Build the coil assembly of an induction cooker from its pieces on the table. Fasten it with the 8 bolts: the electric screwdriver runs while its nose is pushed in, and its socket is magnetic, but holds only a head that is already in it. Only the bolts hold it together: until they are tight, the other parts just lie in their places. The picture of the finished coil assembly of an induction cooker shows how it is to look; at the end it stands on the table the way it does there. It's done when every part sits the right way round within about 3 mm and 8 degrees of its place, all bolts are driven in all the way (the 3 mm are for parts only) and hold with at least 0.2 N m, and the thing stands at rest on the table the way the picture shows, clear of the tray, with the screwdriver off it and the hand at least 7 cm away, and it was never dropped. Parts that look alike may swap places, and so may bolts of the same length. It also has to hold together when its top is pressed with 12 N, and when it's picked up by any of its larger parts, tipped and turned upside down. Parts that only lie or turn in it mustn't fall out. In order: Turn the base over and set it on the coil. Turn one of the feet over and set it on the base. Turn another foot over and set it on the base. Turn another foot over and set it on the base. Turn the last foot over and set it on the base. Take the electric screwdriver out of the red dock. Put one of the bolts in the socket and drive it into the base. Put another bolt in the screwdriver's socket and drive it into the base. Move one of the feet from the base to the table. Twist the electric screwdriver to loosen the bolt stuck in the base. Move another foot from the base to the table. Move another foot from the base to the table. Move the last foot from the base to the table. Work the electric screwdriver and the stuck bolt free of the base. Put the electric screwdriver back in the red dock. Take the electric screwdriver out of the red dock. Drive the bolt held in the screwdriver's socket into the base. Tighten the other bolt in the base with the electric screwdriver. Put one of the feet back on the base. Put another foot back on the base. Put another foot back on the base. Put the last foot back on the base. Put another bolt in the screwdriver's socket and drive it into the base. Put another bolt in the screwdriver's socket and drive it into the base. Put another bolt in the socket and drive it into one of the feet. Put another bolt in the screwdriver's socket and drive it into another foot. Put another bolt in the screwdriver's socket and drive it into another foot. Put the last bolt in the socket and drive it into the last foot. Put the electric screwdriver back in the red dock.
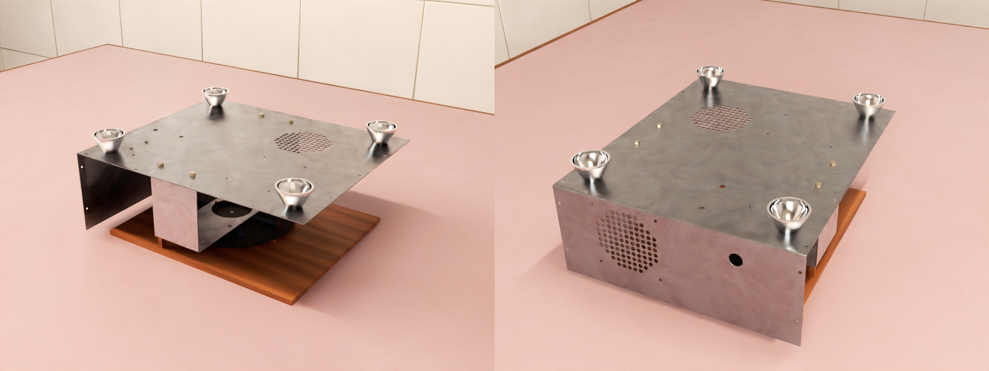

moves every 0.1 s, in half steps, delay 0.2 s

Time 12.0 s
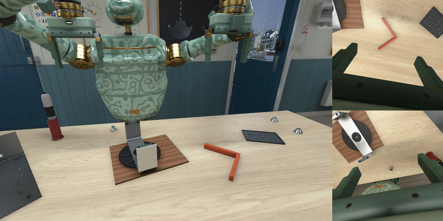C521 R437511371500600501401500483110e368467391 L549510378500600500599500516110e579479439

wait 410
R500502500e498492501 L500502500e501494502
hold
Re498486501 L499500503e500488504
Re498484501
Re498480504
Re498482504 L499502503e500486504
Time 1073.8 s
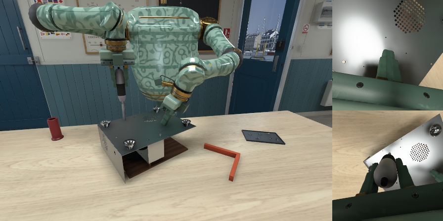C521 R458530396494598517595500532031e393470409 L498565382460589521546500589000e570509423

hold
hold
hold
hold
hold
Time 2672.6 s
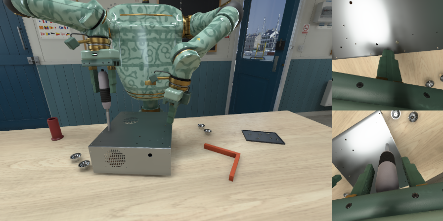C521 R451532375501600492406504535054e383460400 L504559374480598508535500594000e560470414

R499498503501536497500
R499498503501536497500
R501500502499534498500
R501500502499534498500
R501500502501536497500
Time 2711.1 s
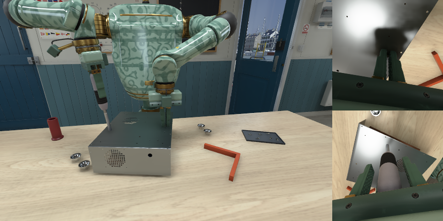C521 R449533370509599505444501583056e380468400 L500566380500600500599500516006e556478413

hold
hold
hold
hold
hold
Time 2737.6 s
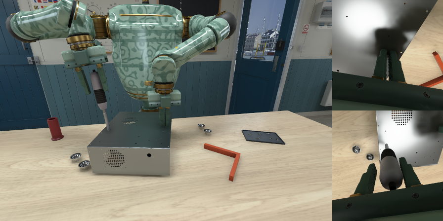C521 R446530371515599501598485516045e374479404 L499566380500600499599500516006e555479413

hold
hold
hold
hold
hold
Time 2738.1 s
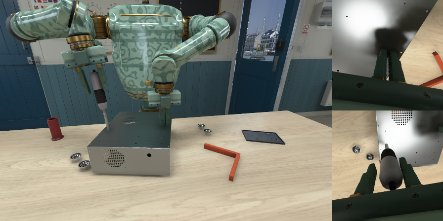C521 R446530371515599501598485516045e374479404 L499566380500600499599500516006e555479413

hold
hold
hold
hold
R502500499501500502513
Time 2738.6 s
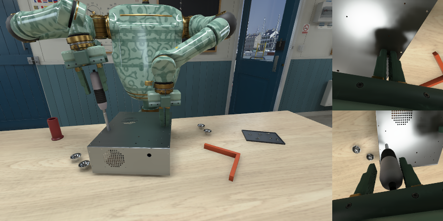C521 R446530371515599501598485516045e374479404 L499566380500600499599500516006e555479413

hold
hold
R500500500
R498498501499500503500
R498496501
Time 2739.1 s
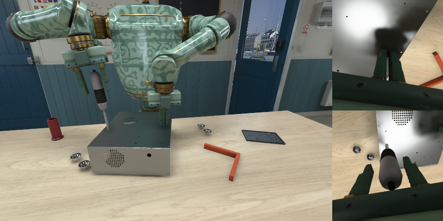C521 R446530371514599502598486516058e375479404 L499566380500600499599500516006e556479413

R500496500501500502500
R500496500501500502500
hold
hold
hold
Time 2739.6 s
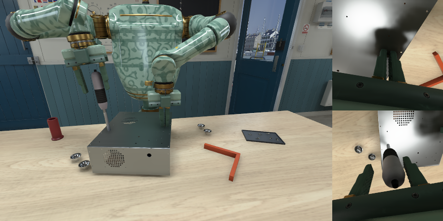C521 R446529371512599502598488516058e375478404 L499566380500600499599500516006e555479413

hold
hold
hold
hold
hold
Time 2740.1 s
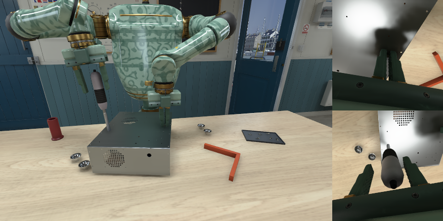C521 R446529371512599502598488516058e375478404 L499566380500600499599500516006e555479413

hold
hold
hold
hold
hold
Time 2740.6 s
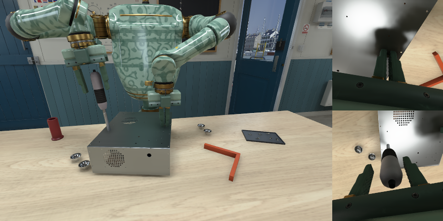C521 R446529371512599502598488516058e375478404 L499566380500600499599500516006e556479413

hold
hold
hold
hold
hold
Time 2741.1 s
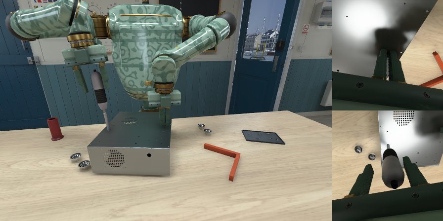C521 R446529371512599502598488516058e375478404 L499566380500600499599500516006e556479413

hold
hold
hold
hold
hold
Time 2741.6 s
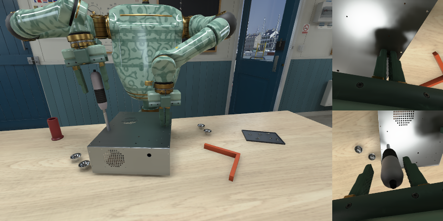C521 R446529371512599502598488516058e375478404 L499566380500600499599500516006e556479413

hold
hold
hold
hold
hold
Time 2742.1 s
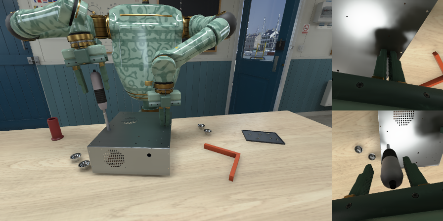C521 R446529371512599502598488516058e375478404 L499566380500600500599500516006e555479413

hold
hold
hold
hold
hold
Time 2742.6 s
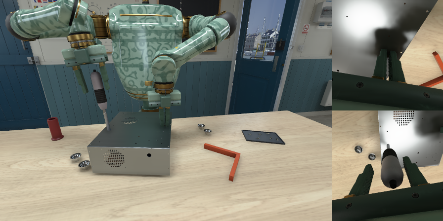C521 R446529371512599502598488516058e375478404 L499566380500600499599500516006e556479413

hold
hold
hold
hold
hold
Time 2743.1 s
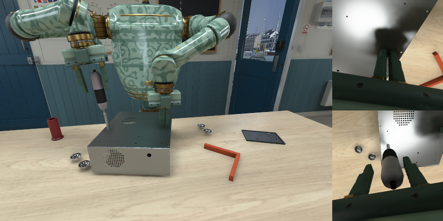C521 R446529371512599502598488516058e375478404 L499566380500600499599500516006e556479413

hold
hold
hold
hold
hold
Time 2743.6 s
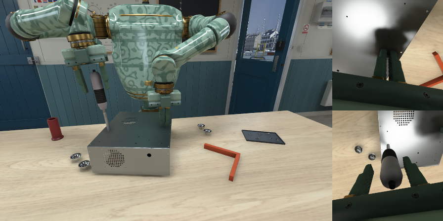C521 R446529371512599502598488516058e375478404 L499566380500600499599500516006e556479413

hold
hold
hold
hold
hold
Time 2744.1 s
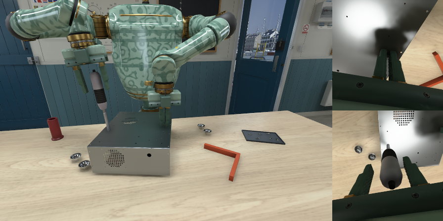C521 R446529371512599502598488516058e375478404 L499566380500600499599500516006e556479413

hold
hold
hold
hold
hold
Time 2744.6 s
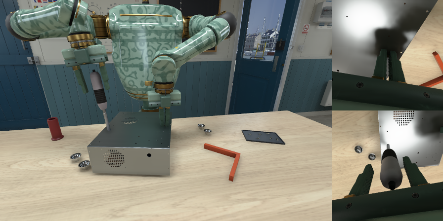C521 R446529371512599502598488516058e375478404 L499566380500600499599500516006e556479413

hold
hold
hold
hold
hold
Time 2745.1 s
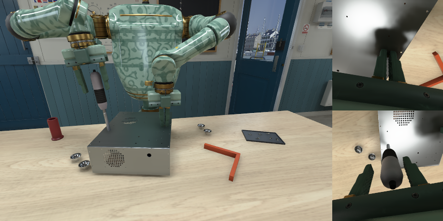C521 R446529371512599502598488516058e375478404 L499566380500600499599500516006e556479413

hold
hold
hold
hold
hold
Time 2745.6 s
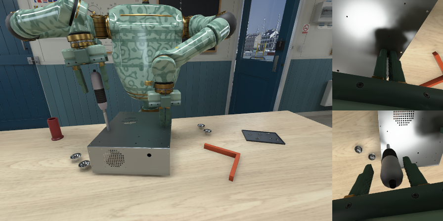C521 R446529371512599502598488516058e375478404 L499566380500600499599500516006e556479413

hold
hold
hold
hold
hold
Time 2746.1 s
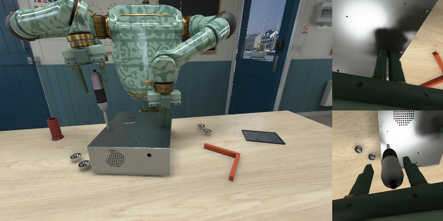C521 R446529371512599502598488516058e375478404 L499566380500600499599500516006e556479413

hold
hold
hold
hold
hold
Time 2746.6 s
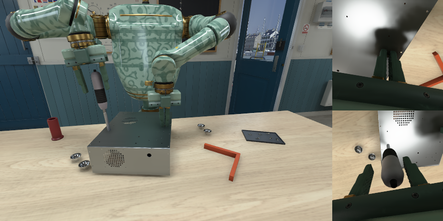C521 R446529371512599502598488516058e375478404 L499566380500600499599500516006e556479413

hold
hold
hold
hold
hold
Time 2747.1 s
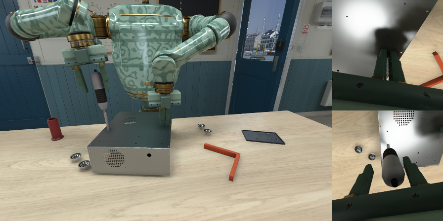C521 R446529371512599502598488516058e375478404 L499566380500600499599500516006e556479413

hold
hold
hold
R502502499500496500496
R504504500497484502500
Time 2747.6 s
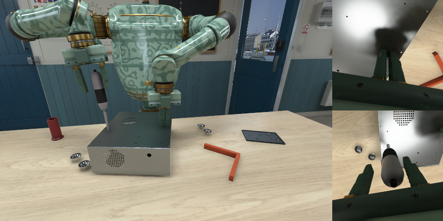C521 R446529371512599502598488516058e375478404 L499566380500600499599500516006e556479413

R505506501492472502500
R507506503492466502500
R505506504492466502500
R505506501492466502500
R505506501492466502500
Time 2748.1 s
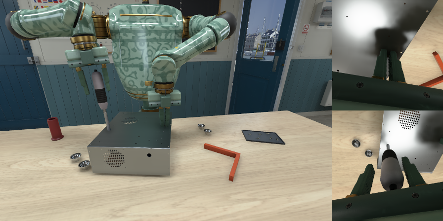C521 R447531372510599498590492543054e375477403 L499566380500600499599500516006e556479413

R504504500495466503500
R502502499497466502500
R502502499496466500500
R502500499496466500500
R502498499498466501500
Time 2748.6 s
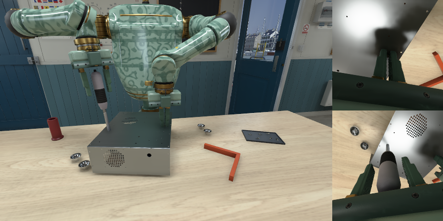C521 R447532372510599496570496571054e376476403 L499566380500600499599500516006e556479413

R502500499498466501500
R502502499497466502500
R502500499497466502500
R502500499497466502500
R501500497497468502500
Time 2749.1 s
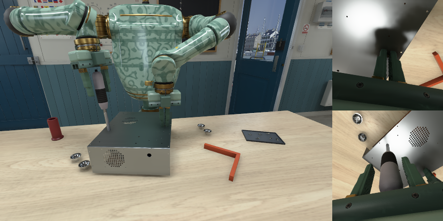C521 R448532372510599496546499589054e376474403 L499566380500600499599500516006e556479413

R502500499498482501500
R502500499500494500500
hold
hold
hold
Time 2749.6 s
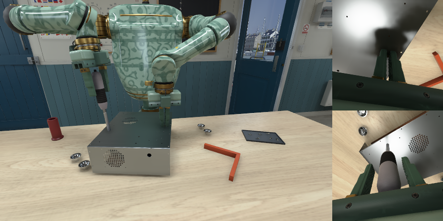C521 R448532372510599496532501595054e376473403 L499566380500600499599500516006e556479413

hold
hold
R502500499500500500482
hold
hold
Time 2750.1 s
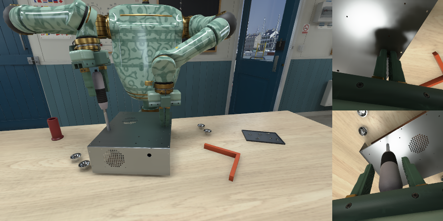C521 R448532372510599496532501595036e376473403 L499566380500600499599500516006e556479413

hold
hold
hold
hold
hold
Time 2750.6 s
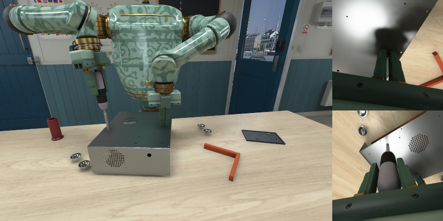C521 R448532372510599496532501595036e376473403 L499566380500600499599500516006e555479413

hold
hold
hold
hold
hold
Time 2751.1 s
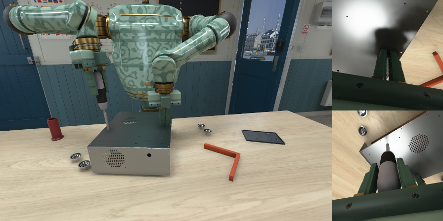C521 R448532372510599496532501595036e376473403 L499566380500600499599500516006e556479413

hold
hold
R500500500500498500500
R501500497501488502500
R502500496501480502500
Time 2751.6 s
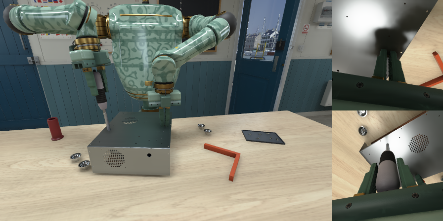C521 R448532372510599496530501595036e376473403 L499566380500600499599500516006e556479413

R502500496501478502500
R502498496501478502500
R502498496501478502500
R501500497500478500500
R501502497500478500500
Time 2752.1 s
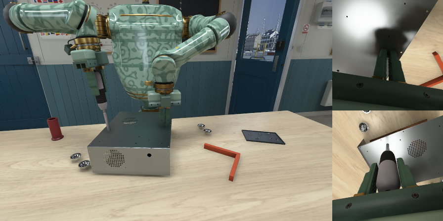C521 R448532372509600499512500599036e377472402 L499566380500600499599500516006e556479413

R501502497500480500500
hold
hold
R500500500500500500500
hold
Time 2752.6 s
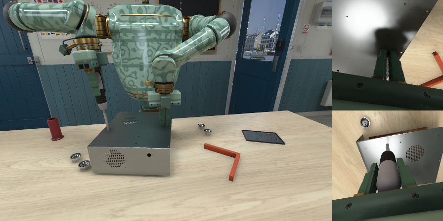C521 R448532371509600500498500600036e378471402 L499566380500600499599500516006e556479413

R502500499
hold
hold
hold
hold
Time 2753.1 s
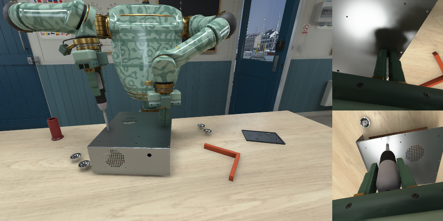C521 R448532371509600500498500600036e378471402 L499566380500600499599500516006e556479413

hold
hold
R501500497501494502500
R501500497501484502500
R501500497500478500500
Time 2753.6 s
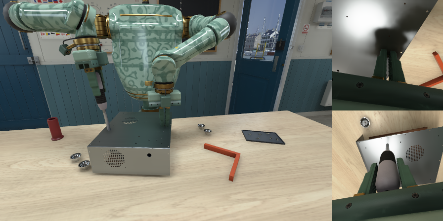C521 R448532371509600500496500600036e378471401 L499566380500600499599500516006e556479413

R501500497500478500500
R501500497500478500500
R501500497500476500500
R500500496501476502500
R501500495501478502500
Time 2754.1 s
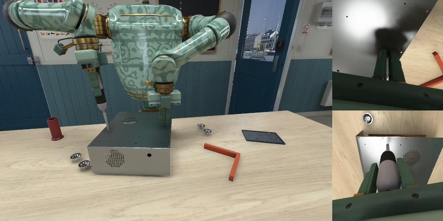C521 R448532371509600502475500597036e378470401 L499566380500600499599500516006e556479413

R502500496500484500500
hold
hold
hold
hold
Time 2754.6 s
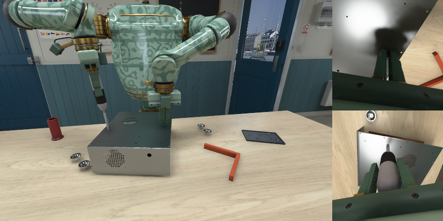C521 R448532370508600503464500593036e379469401 L499566380500600499599500516006e556479413

hold
hold
hold
hold
hold
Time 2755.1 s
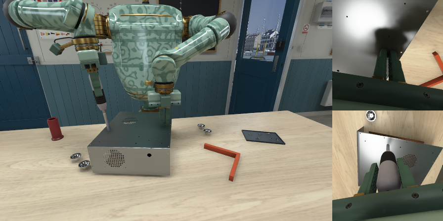C521 R448532370508600503464500593036e379469401 L499566380500600499599500516006e556479413

hold
hold
hold
R502500499500492500500
R502498499502484499500
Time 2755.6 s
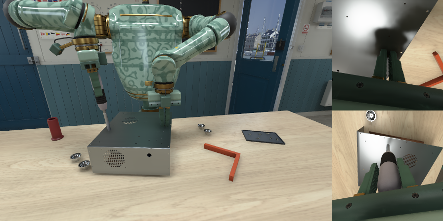C521 R448532370508600503464500593036e379469401 L499566380500600499599500516006e556479413

R502498496502480499500
R502500496500478500500
R502502499500476500500
R503500498500476500500
R502500496500478500500
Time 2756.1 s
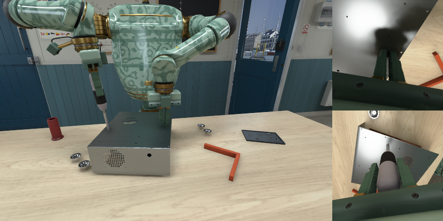C521 R448532370508600505447500585036e380468400 L499566380500600499599500516006e556479413

R502500496500478500500
R502500496500484500500
hold
R500500500
hold
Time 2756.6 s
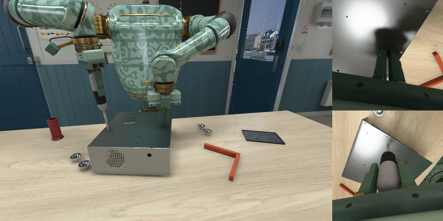C521 R448532369507600506434500575036e381467400 L499566380500600499599500516006e556479413

hold
hold
hold
hold
hold
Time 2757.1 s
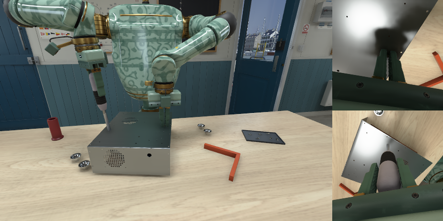C521 R448532369507600506434500575036e381467400 L499566380500600499599500516006e556479413

hold
hold
R502500499500496500500
R502500496500488500500
R502498496500482500500
